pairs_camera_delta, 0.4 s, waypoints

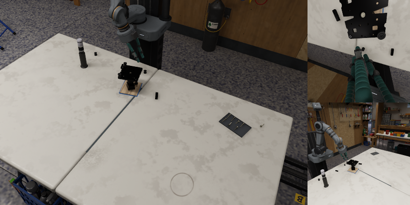R -90 -268 1600, 36 70 62, -88 48 -3, 33. Base. Camera 1098, 4 -71 -71

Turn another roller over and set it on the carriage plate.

position x=+25 y=+17 z=+65 rotation rx=+0.8 ry=-15.5 rz=+5.6 grip=+5 | base forward=+0 left=+0 turn_left=+0.0
